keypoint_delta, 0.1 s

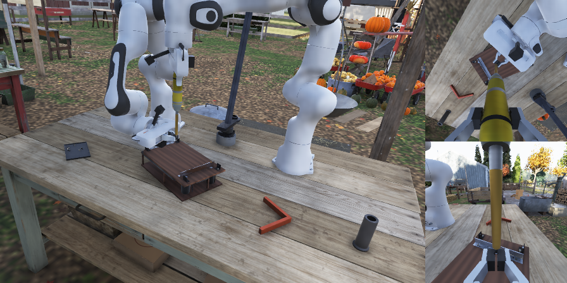R -107 464 982, 89 0 -45, -45 0 -89, 3. L -99 248 979, 1 100 -1, -25 1 97, 34. Camera 648, 3 43 90, 100 -8 0

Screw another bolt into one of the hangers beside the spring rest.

R499501500497500496501500504 L500501500508500468492501533
